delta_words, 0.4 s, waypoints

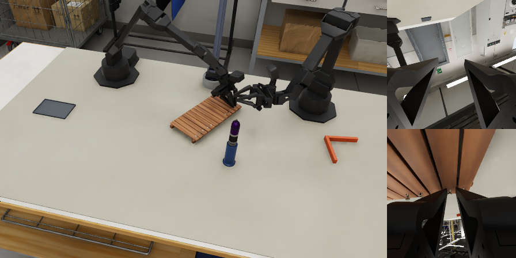R 212 851 1062, 47 80 -37, 67 -6 74, 13. L 191 691 908, -99 -1 -13, 13 -26 -96, 41. Camera 887, 3 69 73, 100 -4 0

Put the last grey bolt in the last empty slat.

R left 3 up 10 near 2 cw 1 open 1 L down 1 near 2 tipnear 3 cw 3 tipright 2 open 15
